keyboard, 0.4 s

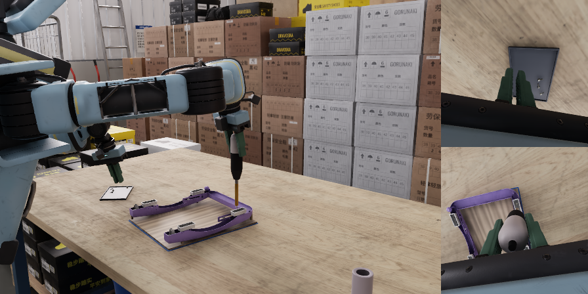R 43 278 1195, 17 98 12, 57 0 -82, 35. L -381 442 1480, 23 97 12, -95 19 26, 8. Base. Camera 514, 0 22 98, 100 2 0

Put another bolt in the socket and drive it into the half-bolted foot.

R> x35 L> a13 f5 w13 k6 q26 j3
